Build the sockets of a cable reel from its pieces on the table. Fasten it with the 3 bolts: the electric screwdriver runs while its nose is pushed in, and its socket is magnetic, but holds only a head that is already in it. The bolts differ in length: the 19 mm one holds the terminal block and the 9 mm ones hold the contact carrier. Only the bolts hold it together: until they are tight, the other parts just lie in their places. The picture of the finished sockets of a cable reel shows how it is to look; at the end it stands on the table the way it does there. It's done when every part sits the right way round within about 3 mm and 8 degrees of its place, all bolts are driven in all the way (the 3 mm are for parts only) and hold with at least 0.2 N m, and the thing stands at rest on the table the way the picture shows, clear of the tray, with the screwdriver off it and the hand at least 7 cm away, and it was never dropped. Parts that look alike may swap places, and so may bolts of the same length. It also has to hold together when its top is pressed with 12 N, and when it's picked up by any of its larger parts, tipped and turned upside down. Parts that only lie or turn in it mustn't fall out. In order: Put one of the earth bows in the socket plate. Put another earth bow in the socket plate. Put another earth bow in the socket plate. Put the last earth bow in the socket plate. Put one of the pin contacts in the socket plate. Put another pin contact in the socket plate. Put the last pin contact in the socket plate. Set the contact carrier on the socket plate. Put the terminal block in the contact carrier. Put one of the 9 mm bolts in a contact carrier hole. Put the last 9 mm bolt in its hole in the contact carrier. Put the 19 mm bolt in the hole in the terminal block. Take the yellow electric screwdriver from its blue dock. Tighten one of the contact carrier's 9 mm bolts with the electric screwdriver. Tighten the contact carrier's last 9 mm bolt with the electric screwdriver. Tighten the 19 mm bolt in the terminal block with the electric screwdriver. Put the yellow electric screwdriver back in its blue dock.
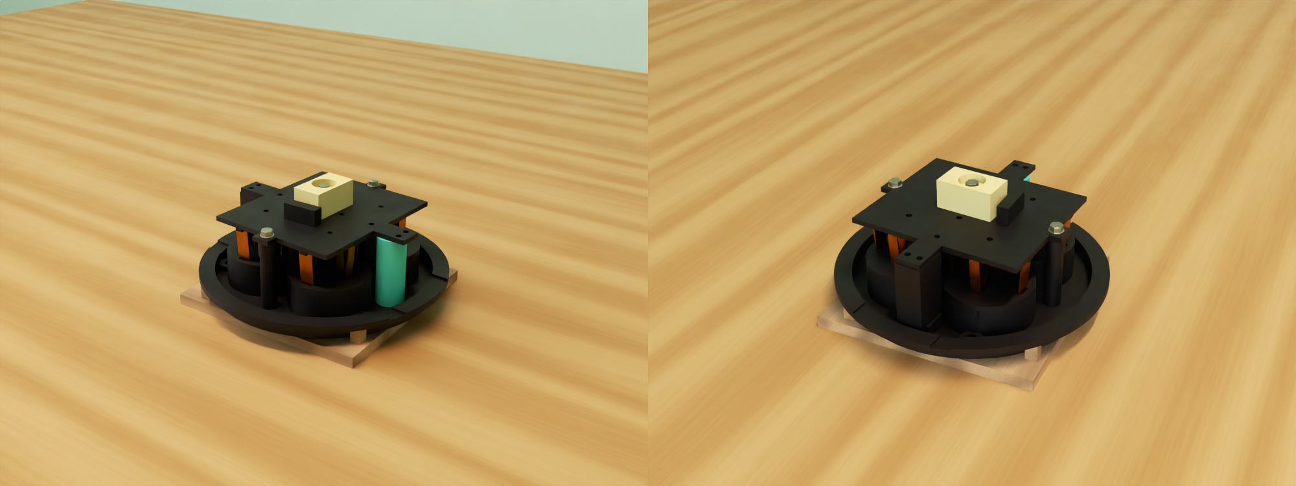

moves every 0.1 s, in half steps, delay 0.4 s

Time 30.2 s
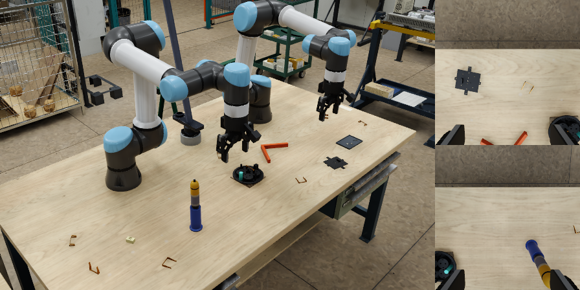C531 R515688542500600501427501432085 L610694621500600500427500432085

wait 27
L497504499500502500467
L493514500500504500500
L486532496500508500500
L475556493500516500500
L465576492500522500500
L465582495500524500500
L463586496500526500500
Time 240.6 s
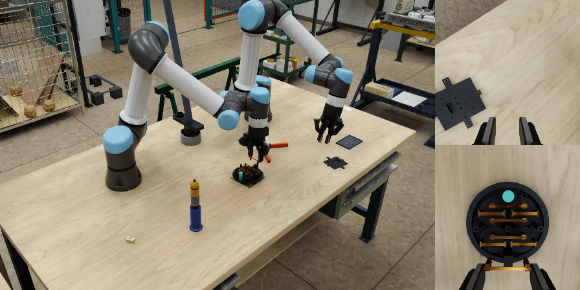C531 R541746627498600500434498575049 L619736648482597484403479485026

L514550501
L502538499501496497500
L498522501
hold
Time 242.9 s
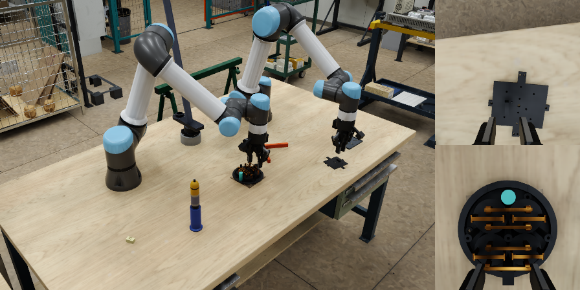C531 R541753627497600499434499575049 L638750651499600500419500441026

hold
hold
hold
hold
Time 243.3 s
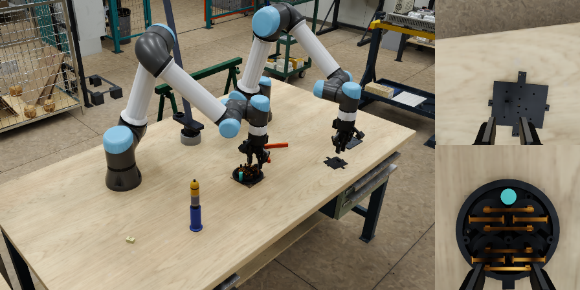C531 R541754627497600499434499575049 L638750651499600500419500441026

hold
hold
R498500501499500498500
hold
R498500501501500497500
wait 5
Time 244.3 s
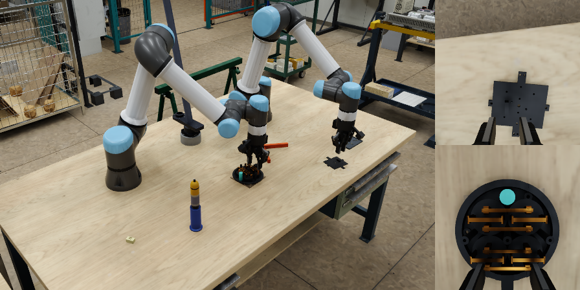C531 R541754627498600499434500575049 L638750651499600500419500441026

hold
R502500499
R502500499503500501500
R502500499
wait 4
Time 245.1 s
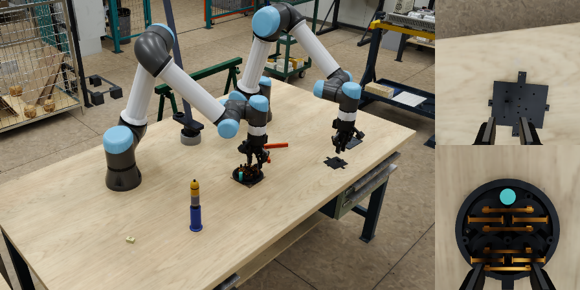C531 R541754627498600500434499575049 L638750651499600500419500441026

hold
hold
hold
hold
R498500501
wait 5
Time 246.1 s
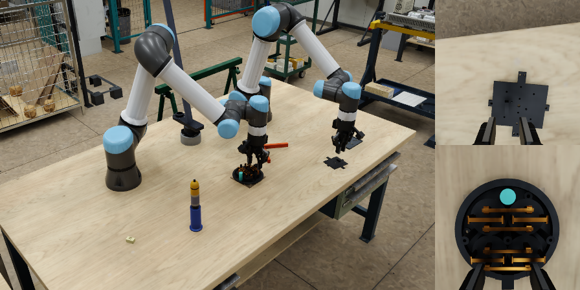C531 R541754627498600500434499575049 L638750651499600500419500441026

hold
R500500500500500500514
R500500500500500500504
hold
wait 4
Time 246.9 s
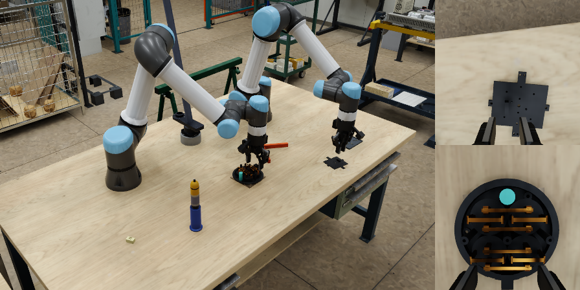C531 R541754627498600500434499575060 L638750651499600500419500441026

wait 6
R500498500
R500496500
R500494500
R500494500
R500494500
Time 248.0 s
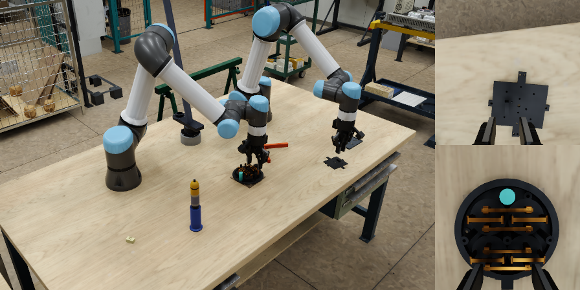C531 R541754627498600500434499575053 L638750651499600500419500441026

R500494500
hold
R500498500
hold
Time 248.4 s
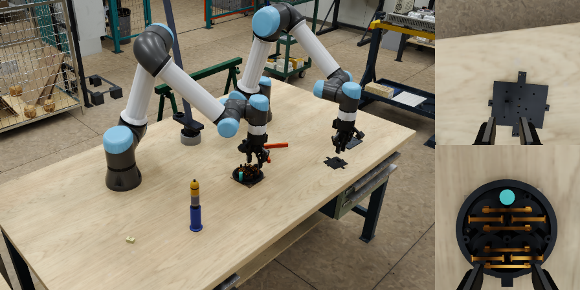C531 R541753627498600500434499575053 L638750651499600500419500441026

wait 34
L500502500
L500510500
L500520500
L501530502
L502536503
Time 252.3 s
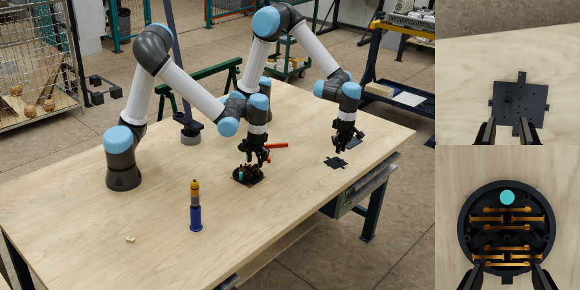C531 R541752627498600500434499575053 L638750651499600500419500441026

L502538503
L500532500499502498500
L500522500
L498512501
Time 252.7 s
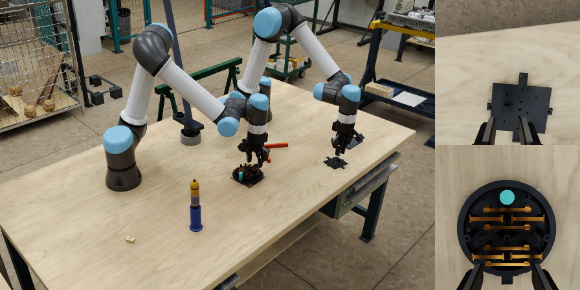C531 R541752627498600500434499575053 L638754651499600500419499441026

hold
hold
L500500500500500500474
hold
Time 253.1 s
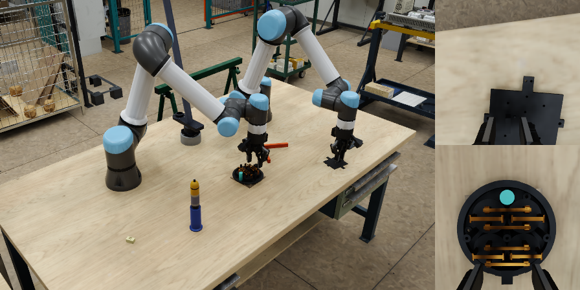C531 R541752627498600500434499575053 L638761651500600500419500442026

hold
hold
hold
hold
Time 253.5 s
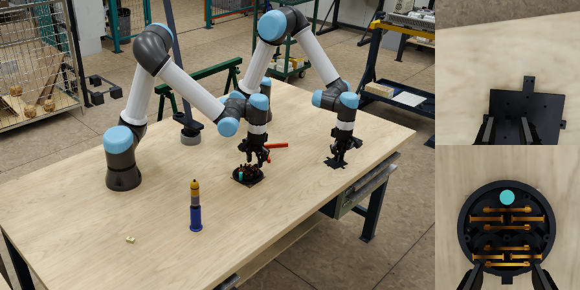C531 R541752627498600500434499575053 L638761651500600500419500442021

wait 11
R499492498 L500494500
R498476497 L500478500
R490456490500494500500 L502452499
R471440478500484500500 L499426498500498500500
R447442461501472502483 L489408493500492500500
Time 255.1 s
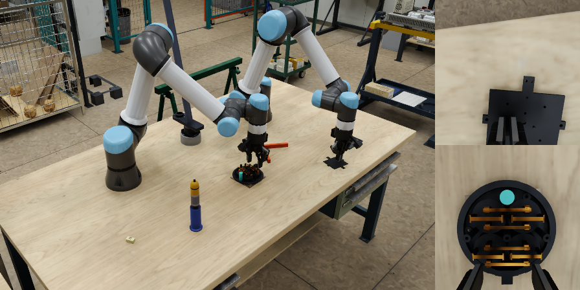C531 R540752627498600500434499575053 L638761651500600500419500442004

R430468448501464502500 L466412490503482501500
R422488437501458502500 L441426486503472501500
R418498434500456500500 L417450484501462502500
R415502434500456500500 L405468484498454501500
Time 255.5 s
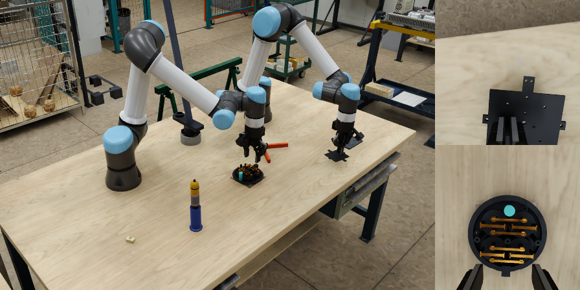C531 R536742624499600500428499569053 L638749651501600499420500440004

R414504432499456503500 L403474485500450500500
R415504434499456503500 L403476485501450502500
R419504436498456501500 L404482482499452503500
R420502433498456501500 L402486478498450501500
